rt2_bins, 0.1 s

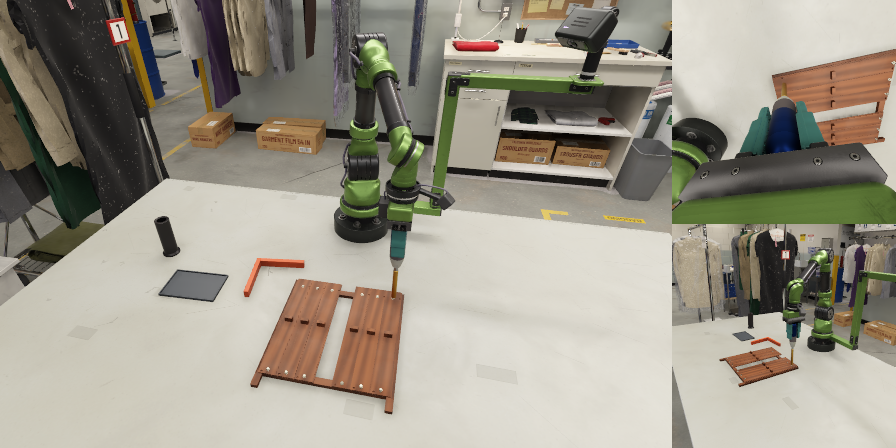R 300 138 173, 1 2 -100, 100 1 1, 34. Camera 987 174 691, -80 -21 -56, -24 97 -2

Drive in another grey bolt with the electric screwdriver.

0 128 128 126 128 128 128 190
